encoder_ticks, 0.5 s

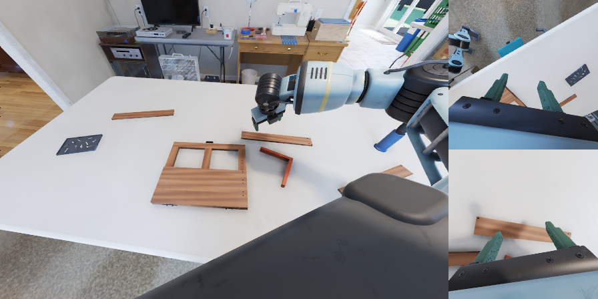R joints 127 52 -108 98 -114 83 55, 585 -381 844, 25 -38 -89, -12 -93 36, 89. L joints 129 70 -74 130 97 -100 -11, 414 310 1004, 21 0 -98, 92 34 19, 62. Torso joints 355. Base. Head -22 50. Camera 203 -29 1252, 59 -24 -77, -38 -93 0
3488,2635,821,3163,745,2996,2670,89,3514,2850,1204,3524,3152,910,1928,62,355,0,0,2048,1796,2617

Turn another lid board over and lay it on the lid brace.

3471,2577,855,2978,1002,2946,1956,77,3514,2850,1204,3524,3152,910,1928,62,355,0,0,2048,1796,2617
